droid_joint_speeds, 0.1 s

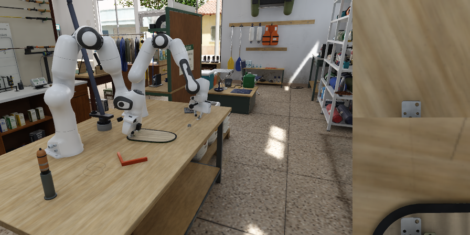R joints 35 17 16 153 18 23 26, 274 -66 33, -27 -2 -96, -13 99 1, 29. L joints -22 28 11 132 13 31 42, 542 435 31, -10 -23 -97, -92 40 0, 33. Camera 1134 -1221 605, -40 86 -32, 91 42 -2

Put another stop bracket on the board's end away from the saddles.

[0.00, 0.00, 0.00, 0.00, 0.00, 0.00, 0.00, 0.64, 0.01, 0.06, -0.01, -0.03, 0.00, -0.03, 0.00, 0.58]
